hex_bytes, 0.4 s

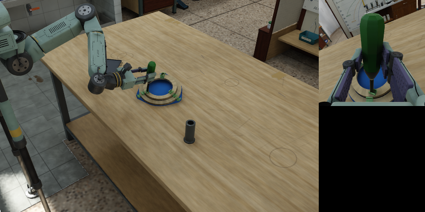R -46 758 1187, 83 14 54, 47 34 -81, 33. Base. Camera 927, 0 62 78, 100 0 0

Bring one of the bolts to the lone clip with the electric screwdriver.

84F8227EC80E80C86BD60800800800
